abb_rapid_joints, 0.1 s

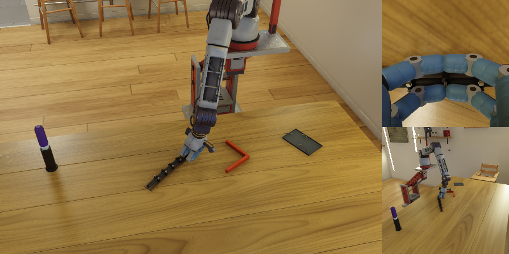R joints 30 69 80 -24 39 39, 709 -366 24, -20 -17 -96, 64 -76 0, 0, tips 18 -6 129, 18 4 129, -18 7 130, -18 -7 130. Torso joints 531. Base. Camera 1802 -615 1125, -75 17 -64, 22 98 1
MoveAbsJ [30.3,68.7,80.5,-23.8,38.6,39.1], vmax, fine, tool0;
g_MoveTo 0.0;
Set_thumb [18.4,-5.9,129.1];
Set_index [18.4,3.9,129.2];
Set_middle [-18.4,7.0,129.9];
Set_ring [-18.4,-6.9,129.7];
Set_torso [530.6];
Set_base [0.0,0.0,0.0];

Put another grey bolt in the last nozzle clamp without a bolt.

MoveAbsJ [30.1,68.4,80.3,-23.4,39.2,39.4], vmax, fine, tool0;
Set_thumb [18.4,4.6,121.6];
Set_index [18.4,-12.6,117.2];
Set_middle [-18.4,-10.5,117.3];
Set_ring [-18.4,10.6,117.2];
Set_base [0.0,-0.2,0.0];
